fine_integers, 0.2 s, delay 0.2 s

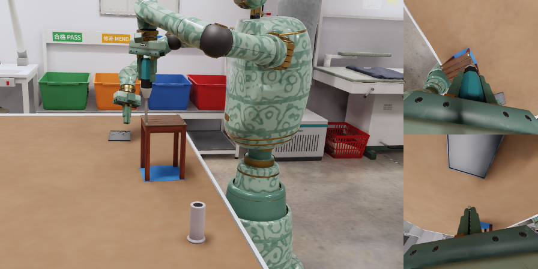R 534 -208 100, 5 56 -83, -90 -33 -28, 2. L 488 192 353, 0 -1 -100, 80 -60 0, 34. Base. Camera 620 1620 588, -21 -94 -28, -98 21 5
53369,-20777,10020,-21832,13985,3690,171,48822,19222,35341,28050,13991,-61,3415,0,0,0

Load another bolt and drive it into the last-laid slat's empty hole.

51536,-12842,15595,-23645,5199,843,47,48855,19249,35206,28061,13997,-37,0,2,-10,-1
